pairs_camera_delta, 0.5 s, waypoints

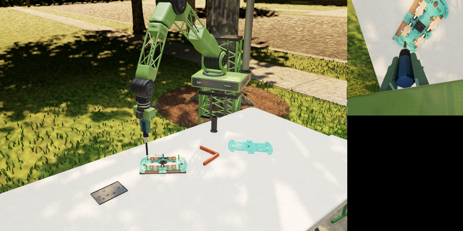R -144 86 1475, 2 91 41, 77 24 -58, 28. Base. Camera 1641, -2 -91 -41

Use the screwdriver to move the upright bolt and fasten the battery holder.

position x=+1 y=+0 z=+0 grip=-13 | base forward=+44 left=-24 turn_left=+0.5
